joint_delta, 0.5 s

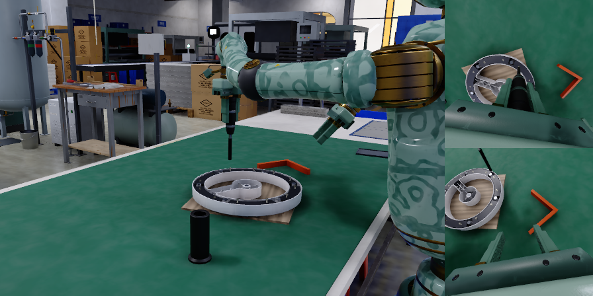R joints 49 48 -45 129 78 -86 43, 489 -132 136, 45 45 -77, 71 -71 0, 60. L joints 94 9 -60 51 116 -136 87, 643 123 207, 0 0 -100, 0 -100 0, 29. Torso joints 254. Base. Camera -213 941 417, 71 -66 -25, -67 -74 1

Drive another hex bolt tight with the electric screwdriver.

L471508498525472527492490
